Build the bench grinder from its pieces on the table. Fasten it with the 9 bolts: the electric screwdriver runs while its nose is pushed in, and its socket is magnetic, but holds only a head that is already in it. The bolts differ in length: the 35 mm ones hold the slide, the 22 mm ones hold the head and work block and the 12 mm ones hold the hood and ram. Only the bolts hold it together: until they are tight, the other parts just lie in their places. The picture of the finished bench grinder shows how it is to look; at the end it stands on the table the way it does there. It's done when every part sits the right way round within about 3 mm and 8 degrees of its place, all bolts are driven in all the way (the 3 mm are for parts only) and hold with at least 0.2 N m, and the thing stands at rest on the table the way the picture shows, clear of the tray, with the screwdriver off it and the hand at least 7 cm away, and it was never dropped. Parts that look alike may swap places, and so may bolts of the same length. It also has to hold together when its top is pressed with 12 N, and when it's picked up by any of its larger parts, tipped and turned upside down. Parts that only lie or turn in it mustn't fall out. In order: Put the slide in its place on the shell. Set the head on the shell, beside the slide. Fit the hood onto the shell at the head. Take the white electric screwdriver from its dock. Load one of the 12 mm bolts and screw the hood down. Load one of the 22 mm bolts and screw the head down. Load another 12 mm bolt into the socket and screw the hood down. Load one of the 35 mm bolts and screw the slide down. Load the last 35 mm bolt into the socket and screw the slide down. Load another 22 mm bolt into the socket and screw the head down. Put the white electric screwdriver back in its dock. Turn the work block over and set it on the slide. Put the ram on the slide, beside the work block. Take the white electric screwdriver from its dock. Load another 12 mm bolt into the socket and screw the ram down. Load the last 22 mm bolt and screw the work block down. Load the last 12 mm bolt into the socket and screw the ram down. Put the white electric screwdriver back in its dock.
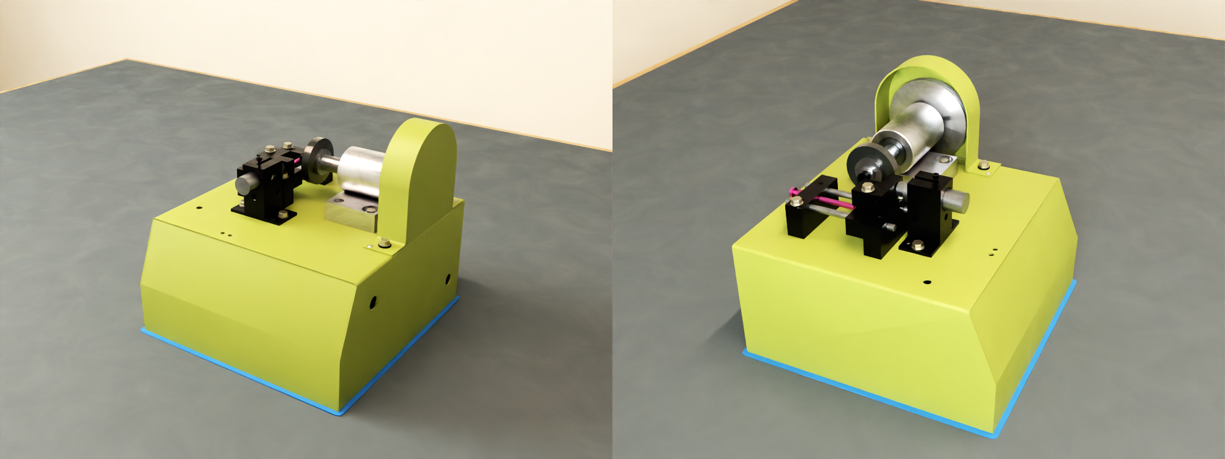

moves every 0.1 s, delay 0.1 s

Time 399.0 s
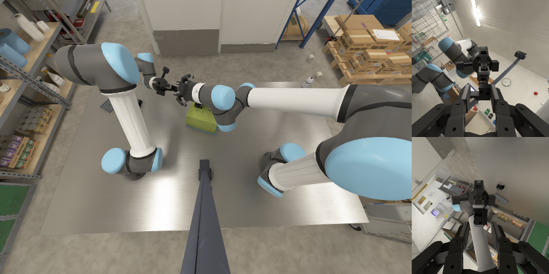C567 R465625368432547557472554421037 L459631375567453443432431477032

hold
hold
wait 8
R497502502
R493506506500501500500
R491507507
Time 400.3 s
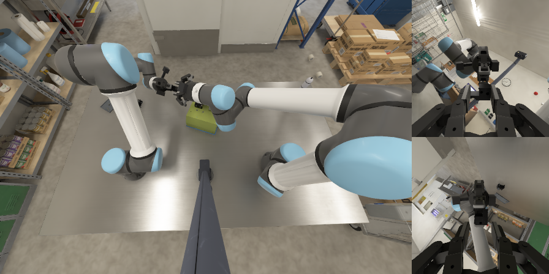C567 R464625369432547557471554421037 L459631375567453443432431477032

R491506507
R494504505
hold
hold
hold
